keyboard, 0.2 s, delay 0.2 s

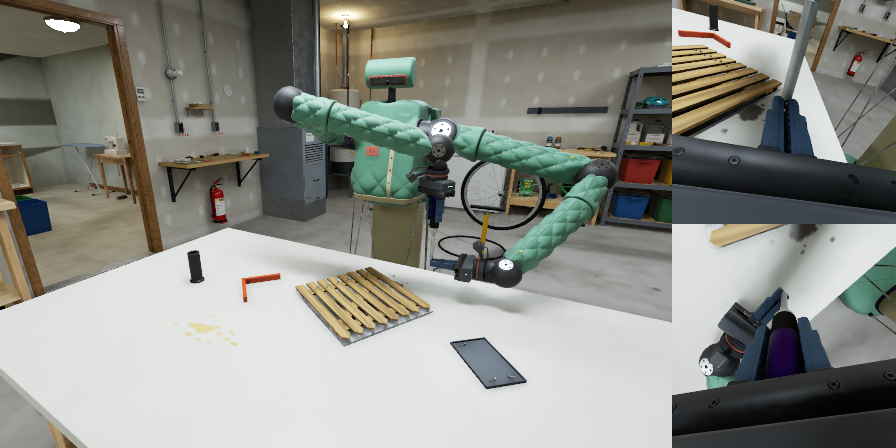R 306 293 979, 2 100 1, -45 0 89, 30. L 320 448 976, -87 6 49, 50 0 87, 3. Base. Camera 539, 0 31 95, 100 0 0

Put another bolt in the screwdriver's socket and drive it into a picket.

R> x10
